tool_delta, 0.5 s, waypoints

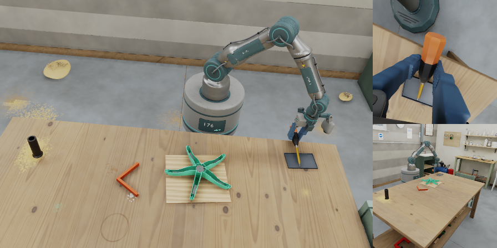R 641 1237 1193, -13 99 5, 99 12 6, 31. Base. Camera 1283, 4 70 71, 100 -6 0

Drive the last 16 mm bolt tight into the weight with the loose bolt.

R492499499500501500491 B500500500
